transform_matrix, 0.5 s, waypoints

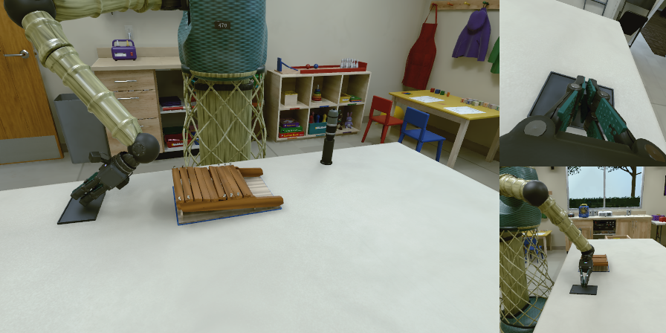R 683 -412 42, 12 -80 -58, -99 -14 0, 6. Base. Camera 1463 4 517, -89 8 -45, 8 100 2
matrix: 0.085 -0.990 0.117 0.683 -0.579 -0.144 -0.803 -0.412 0.811 0.000 -0.585 0.042; gripper: 0.006
base: 0.000 0.000 0.000

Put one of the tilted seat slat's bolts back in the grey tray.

matrix: 0.085 -0.989 0.117 0.683 -0.580 -0.145 -0.802 -0.412 0.810 0.000 -0.586 0.035; gripper: 0.000
